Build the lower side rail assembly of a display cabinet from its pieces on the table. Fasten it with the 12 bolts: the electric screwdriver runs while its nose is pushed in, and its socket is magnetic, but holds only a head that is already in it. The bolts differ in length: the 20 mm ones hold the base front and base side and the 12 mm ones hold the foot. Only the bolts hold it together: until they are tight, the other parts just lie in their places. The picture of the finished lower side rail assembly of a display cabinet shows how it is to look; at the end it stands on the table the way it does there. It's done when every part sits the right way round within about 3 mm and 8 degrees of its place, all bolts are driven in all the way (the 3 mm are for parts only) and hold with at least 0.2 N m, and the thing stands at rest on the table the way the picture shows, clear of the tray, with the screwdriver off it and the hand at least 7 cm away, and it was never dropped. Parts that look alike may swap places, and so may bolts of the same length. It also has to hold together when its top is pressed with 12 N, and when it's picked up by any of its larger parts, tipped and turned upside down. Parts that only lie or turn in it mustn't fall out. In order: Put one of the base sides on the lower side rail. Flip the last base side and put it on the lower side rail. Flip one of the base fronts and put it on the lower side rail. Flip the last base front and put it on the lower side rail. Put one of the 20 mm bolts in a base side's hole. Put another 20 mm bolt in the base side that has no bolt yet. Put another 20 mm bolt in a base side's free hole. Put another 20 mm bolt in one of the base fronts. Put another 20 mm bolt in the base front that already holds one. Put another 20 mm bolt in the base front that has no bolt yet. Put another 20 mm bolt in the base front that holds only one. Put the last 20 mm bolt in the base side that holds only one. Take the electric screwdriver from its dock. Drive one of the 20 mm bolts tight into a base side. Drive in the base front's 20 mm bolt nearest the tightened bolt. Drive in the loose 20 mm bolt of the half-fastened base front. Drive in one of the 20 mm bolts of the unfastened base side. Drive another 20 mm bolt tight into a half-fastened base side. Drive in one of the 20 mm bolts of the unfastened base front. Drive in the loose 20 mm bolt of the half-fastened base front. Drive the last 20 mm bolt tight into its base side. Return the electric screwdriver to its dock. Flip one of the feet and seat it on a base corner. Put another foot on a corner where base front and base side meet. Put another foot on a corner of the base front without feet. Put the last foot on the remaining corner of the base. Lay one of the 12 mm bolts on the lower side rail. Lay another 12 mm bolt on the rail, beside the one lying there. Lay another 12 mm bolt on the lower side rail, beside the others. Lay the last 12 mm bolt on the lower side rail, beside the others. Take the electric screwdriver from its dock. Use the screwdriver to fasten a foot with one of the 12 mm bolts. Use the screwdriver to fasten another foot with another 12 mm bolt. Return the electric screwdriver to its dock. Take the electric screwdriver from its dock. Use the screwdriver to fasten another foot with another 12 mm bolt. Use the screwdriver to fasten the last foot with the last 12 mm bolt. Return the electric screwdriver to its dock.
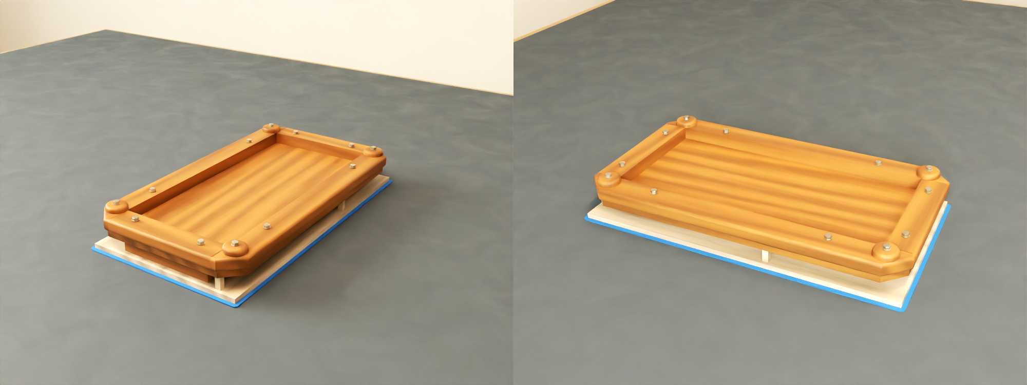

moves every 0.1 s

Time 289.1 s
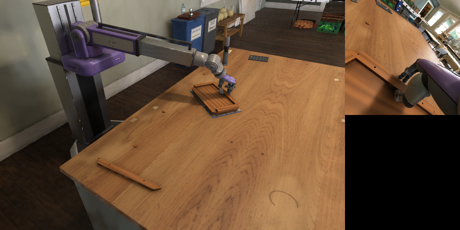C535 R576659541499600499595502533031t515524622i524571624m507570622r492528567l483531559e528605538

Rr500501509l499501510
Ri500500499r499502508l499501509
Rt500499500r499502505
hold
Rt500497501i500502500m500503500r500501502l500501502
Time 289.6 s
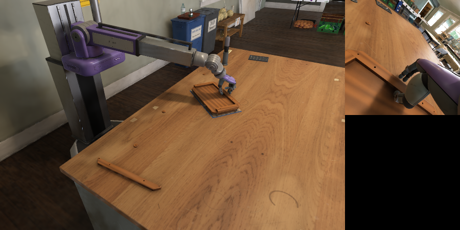C535 R576659541499600499595502533035t515523621i523573623m507572623r491531577l482532570e528605538

Rt500496500i500503500m500504500
R499497500t500497500i500503500
hold
hold
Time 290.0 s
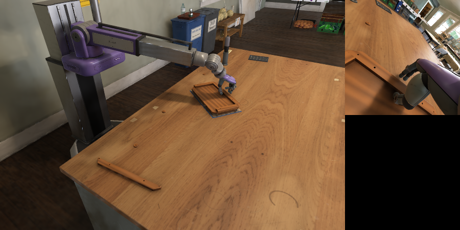C535 R576659541499600499595502533042t515519622i523576623m507576623r491531578l482533571e528605538

R498496499
R498492499
R499489500
R499487500
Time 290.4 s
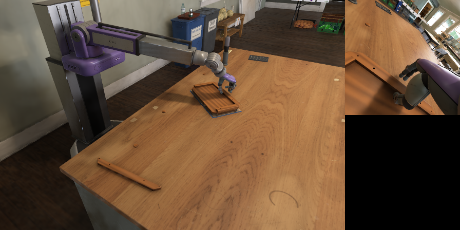C535 R576657541499600499595502533042t515519622i524576623m507576623r491531578l482533571e528603538

R499487500
R499489499
R499493500
hold
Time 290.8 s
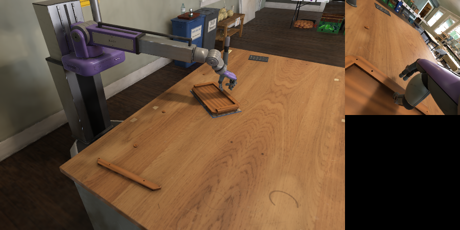C535 R576653541499600499594502533042t515519622i524576623m507576623r491531578l482533571e528600538

hold
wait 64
R496496498m500499500
R490488496500498500500
R480482491500495500500t500501500
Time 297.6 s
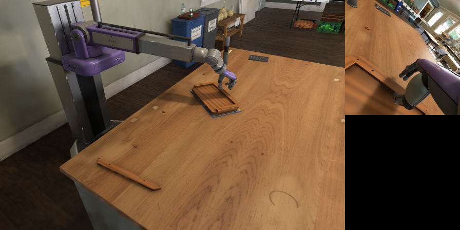C535 R574651541499600499594502533042t515519622i524576623m507576623r491531578l482533571e527598537

R466482485500491499500t500506499i500497500m499497499r500500499l500500499
R455487479501488500500t501512498i500494500m499495499r500499496l501499496
R450491477501487500500t502519496i499491499m499491498
R450493476501486500500t500496501i500501500m500501501r500500501l500500501
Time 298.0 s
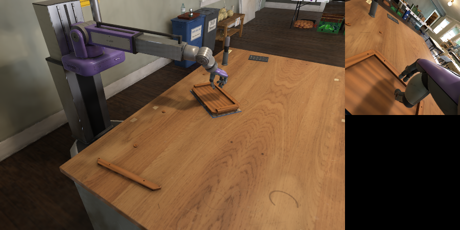C535 R559646533500600499588501547025t516530620i523570623m506570622r491530575l482532568e513594528

R450495477500486500500
R452497478500487501500
R460498481501490501500
R472499487501493501500
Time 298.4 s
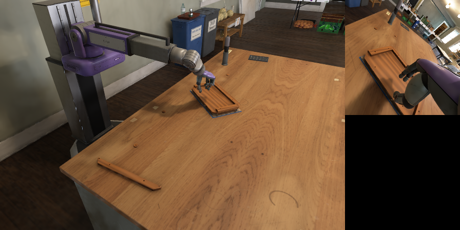C535 R540645525500600499579500562038t515521622i523574623m506574623r491531578l482532570e499593518

R485499493
hold
hold
R499499500
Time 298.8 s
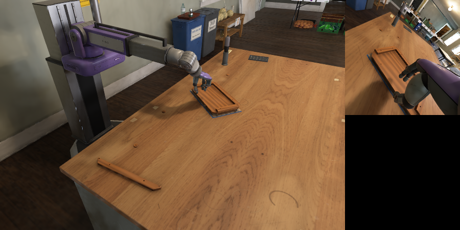C535 R537645523500600499577501564038t515521622i523574623m506574623r491531578l482532570e497593516

hold
B500498500
B501493500
B503484500
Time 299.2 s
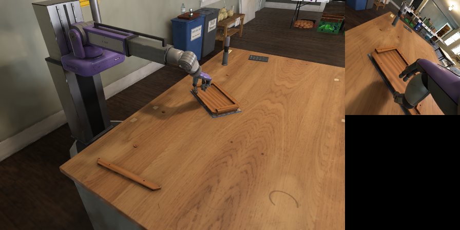C535 R536645521499600499577501564038t515521622i523574623m506574623r491531578l482532570e496593515

B505475500
B507466500
B509458500
B510451500
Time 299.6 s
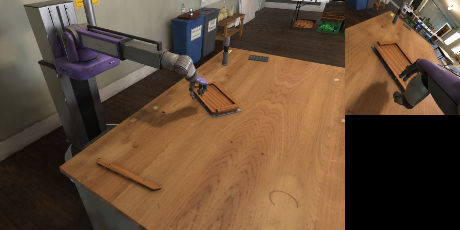C535 R530645507499600499577501564038t515521622i523574623m506574623r491531578l482532570e491593502

B511445500
B512439500
B513434500
B514430499
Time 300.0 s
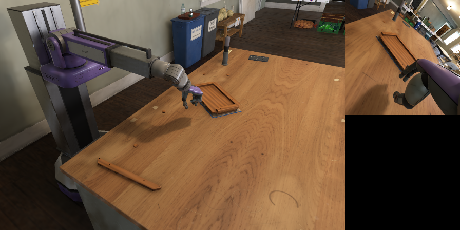C535 R520645483499600499577501564038t515521622i523574623m506574623r491531578l482532570e481593479

B514428499
B514429500
B514429500
B514430500
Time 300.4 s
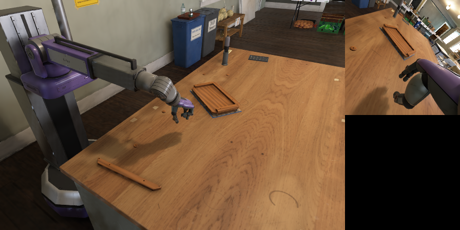C535 R507645455499600499577501564038t515521622i523574623m506574623r491531578l482532570e469593451

B513433500
B512437500
B511442499
B511448500
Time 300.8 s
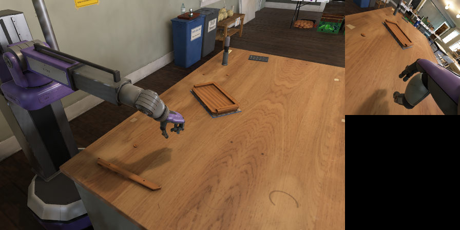C535 R497645431499600499577501564038t515521622i523574623m506574623r491531578l482532570e458593427

B509454500
B507463500
B505472500
B504481500
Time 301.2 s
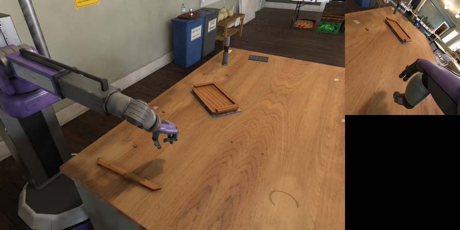C535 R491645417500600499577501564038t515521622i523574623m506574623r491531578l482532570e452593412

B502490500
hold
hold
hold
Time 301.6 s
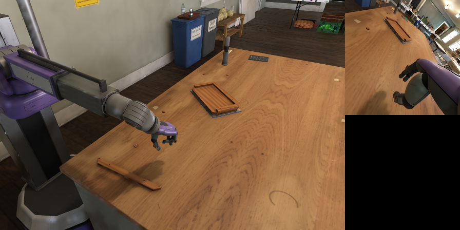C535 R491645416499600499577501564038t515521622i523574623m506574623r491531578l482532570e451593409

hold
hold
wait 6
R492499497500498500500
R481499492500495500500
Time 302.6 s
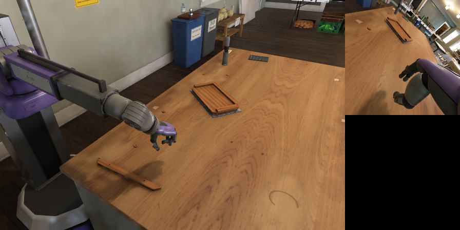C535 R489645415499600499576501565038t515521622i523574623m506574623r491531578l482532570e450593409

R468499486500492500500
R457501482500489500500
R452506480501487500500
R452513481501487500500
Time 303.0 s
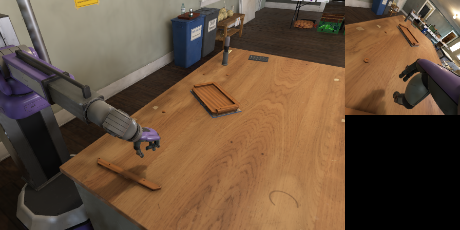C535 R472646408500600499565500576038t515521622i523574623m506574623r491531578l482532570e439594402

R455520481500487501500
R459525483500488501500
R464525484500489501500
R470522487500492501500
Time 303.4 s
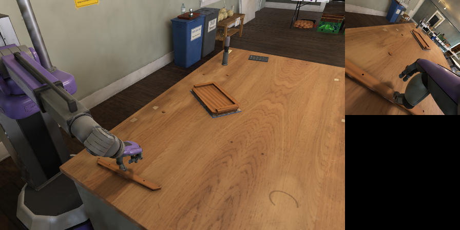C535 R456656401500600499552500586038t515521622i523574623m506574623r491531578l482532570e428602394

R480514492500495501500
R490507497
hold
hold
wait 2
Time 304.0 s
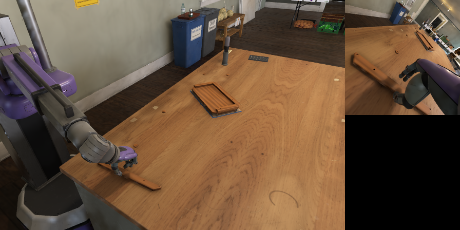C535 R453659400499600499549501587038t515521622i523574623m506574623r491531578l482532570e425605392

hold
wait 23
R499503500500499500500
R500510499
R500514499
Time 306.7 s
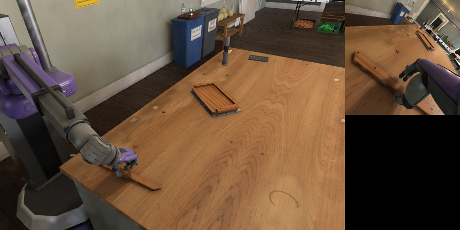C535 R453662400499600499548501588038t515521622i523574623m506574623r491531578l482532570e425607391

R500514500
R499509500
hold
hold
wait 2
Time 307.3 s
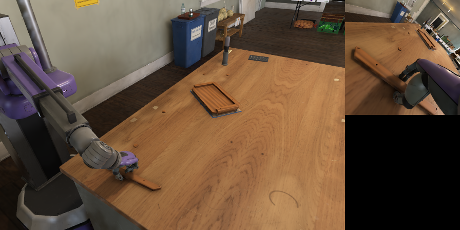C535 R453665399499600499548501588038t515521622i523574623m506574623r491531578l482532570e426610391

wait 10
R499500500
hold
R499500500t500501500m500499500
Rt500504500i500496500m500495500
Rt500505500
Rt500505500i500495500m500494500
Rt500504500i500495500m500494500
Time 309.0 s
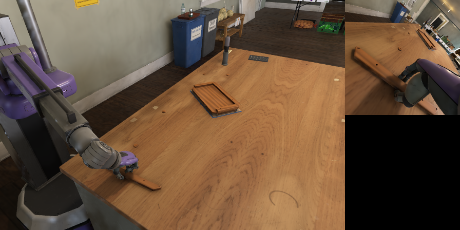C535 R453665400500600499548501588030t515525622i523570623m506570623r491531578l482532570e426610391

Rt500504500i500495500m500494500
Ri500495500m500494500
Rt500501500i500495500m500494500
R499501500t500503499i500498500m500497499
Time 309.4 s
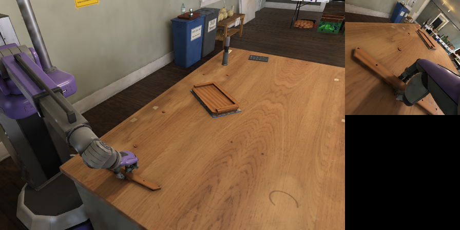C535 R453665400500600500548501588023t515527622i524565623m506565624r491531578l482532570e426610391

Rt500508498i500497499m500496498r500499497l501500498
Rt501510497r500499496l501499496
R499500500t501511497i499496499m500495498r500499496l502499496
Rr500499496l501499496
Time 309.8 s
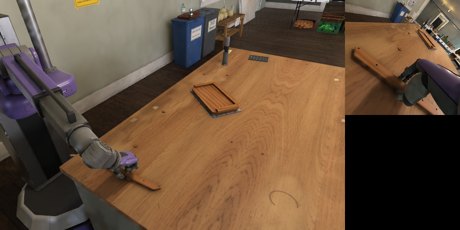C535 R453665400500600499548501588022t515528622i524565623m506565623r491530574l483531566e425610391

Rt501509498i499495499r500499496l501499496
Rr500499496l501499496
Rr500499496l501500496
Rr500499496
Rr500499496l500500498
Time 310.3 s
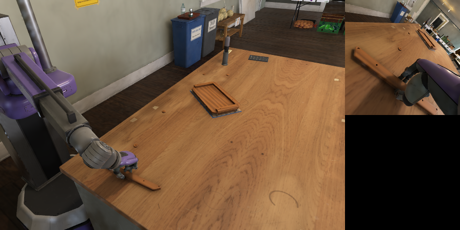C535 R453665400499600499548501588021t515528622i523565623m506565623r492528568l484531560e425610391

Rr500500496l500500498
R500497500
R500487502r500500497
R503476507500502500500r500501497
R509472519500506500500
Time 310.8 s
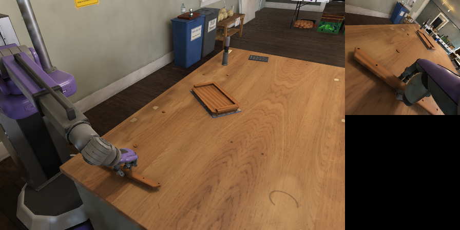C535 R453661401499600499549501587022t515528622i523565623m506565623r492528566l484531558e426606392

R516474531500510500500
R520475539500513500500
R522477542500514500500
R522479543501514500500
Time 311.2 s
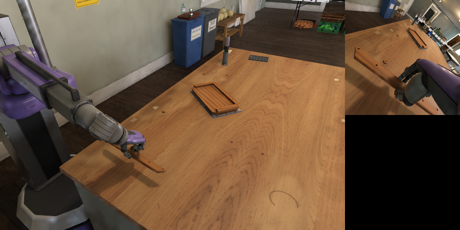C535 R461651415498600499563502578022t515528622i523565623m506565623r492529565l483531558e428598407

R522483544501515500500
R522487545500515500500
R523491548500515499500
R524496547500515499500
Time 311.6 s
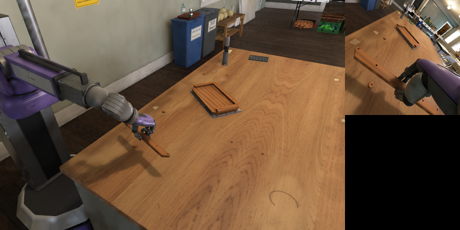C535 R471645434498600500578502563022t515528622i523565623m506565623r492529565l483531558e431593426

R524500547501515499500
R524506546501515499500
R522511545500515499500
R521516544500515500500
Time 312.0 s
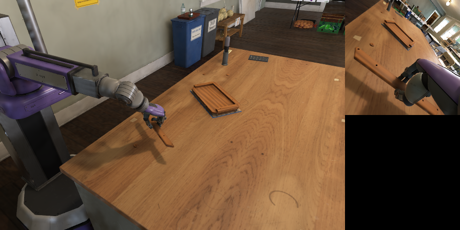C535 R481648453498600501589502545022t515528622i523565623m506565623r492529565l483531558e435595446

R521519543500514500500
R521523541500514499500
R520523539500513499500
R516519533501511499500
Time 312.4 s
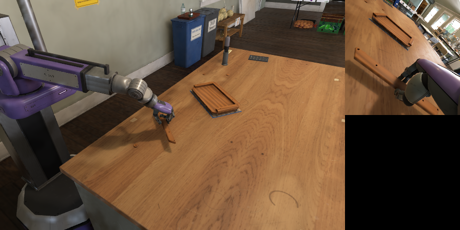C535 R489655468498600501596502529022t515528622i523565623m506565623r492529565l483531558e441602463

R512514525500508499500m500496499
R505507513500504499500
Rt501510497
R499499499
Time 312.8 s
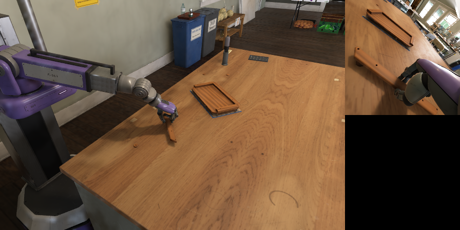C535 R493660477498600502598501519022t515528622i523565623m506565623r492529565l483531558e443605470

hold
hold
R499500499t500509498m500494498
R499505500
R498509500500501500500
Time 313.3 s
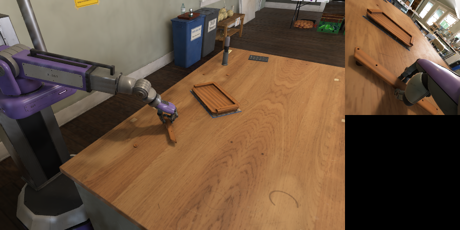C535 R493661477499600502598501519022t515528622i523565623m507565623r492529565l483531558e443606470

R498510500
R499507499
R499503499
hold
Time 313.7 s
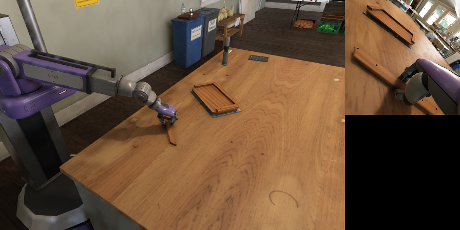C535 R493665477498600502598501519021t515528622i523565623m507564623r492529565l483531558e443609470

hold
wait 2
Rt500506499i500497500m500497499r500500499
Rt500501500i500499500m500499500r500500499
Rt500499500i500501500m500501500r499500500
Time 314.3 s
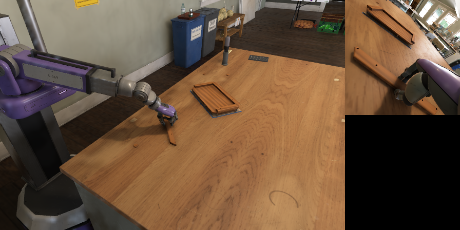C535 R493665477498600502598501519022t515528622i524565623m507565623r492529565l483531558e442609470

Ri500501500r499500500
Rt500499500i500503500m500501500r500500499
Ri500503500r500500499
Ri500500499
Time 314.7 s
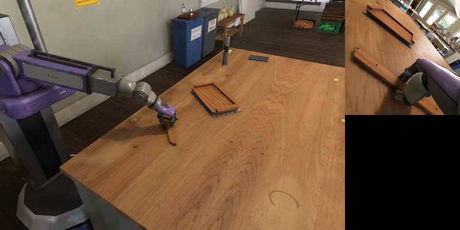C535 R493665477498600502598501519026t515526623i524568624m507566623r492529566l483531558e442609470

hold
Rt500499500i500499500m500501500
Rt500495499i500504500m500505499r500500501l500500501
Ri500506500m500507499r500500503l500500502
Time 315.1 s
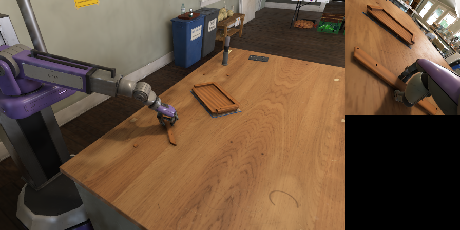C535 R493665477498600502598501519028t515525622i524568623m507568623r492529566l483531558e442609470

Rt500497500l499501508
Rr500502509l500500506
Rm499500500
Rt500498500i500503500m499502500r499502506l500500505
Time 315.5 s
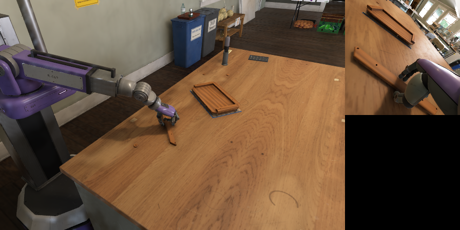C535 R493665477498600502598501519036t515522622i524573623m506573623r492530575l483531565e442609470

Rt500497499i500503500m500503500r499501504l500502506
R500498500i500503500
Rt500499500l500501502
R499498500l500500502
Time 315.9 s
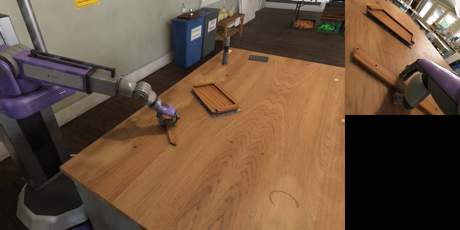C535 R493664477498600502598501519042t515519622i524576623m507576623r491531579l482532570e443609470

R499496500l500500501
R499493500
R499490500
R499488499
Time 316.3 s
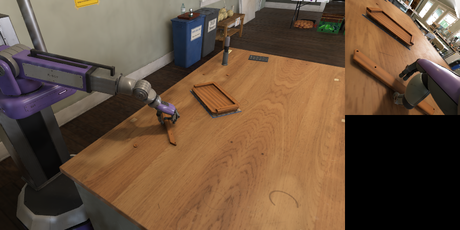C535 R493662477498600502598501519042t515519622i524576623m507576623r491531579l482532570e442607471

R499487499
R499489499
hold
R499498500
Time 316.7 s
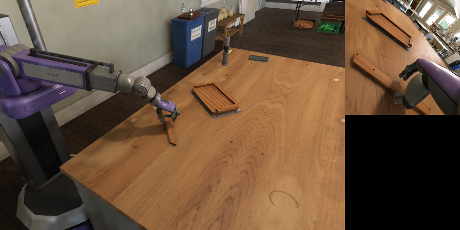C535 R493658477498600502598501519042t515519622i524576623m507576623r491531579l482532570e442604470

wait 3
Rt500499500i500501500
Rt500495501i499507500m499493498
Rt500485502i496516499m498479490
Rt500478501i495523497m499470479
Rt501478499i495520496m500471474
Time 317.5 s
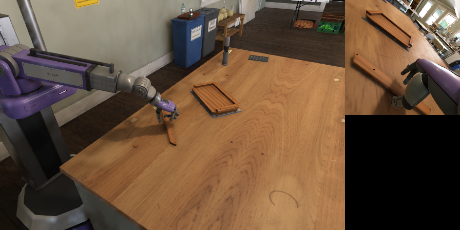C535 R493659477498600502598501519053t515506624i520592622m504556613r491531579l482532570e442604471

Rt500484498i495512497m501482479
hold
Rm501496493
Rm501498494
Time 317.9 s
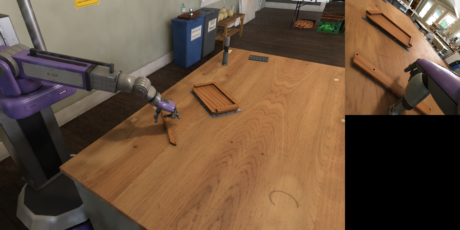C535 R493659477498600502598501519065t515490622i516603619m506538592r491531579l482532570e442604471

hold
R498494504498500499500t500504500i500497501
R497485512495500499500t500506500i500495501
R494482528489500498500t500508500i499493502
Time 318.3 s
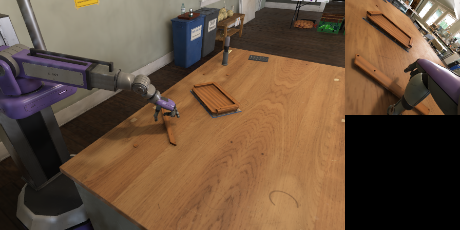C535 R492656479499600499598501519060t515493622i516600619m506537587r491531579l482532570e441602473

R490486544483500496500t500509500i499492502
R488498553479500495500t500510500i500494502
R488509554478500495500t500511500i500493502
R490515548481500496500t500511500i500492501
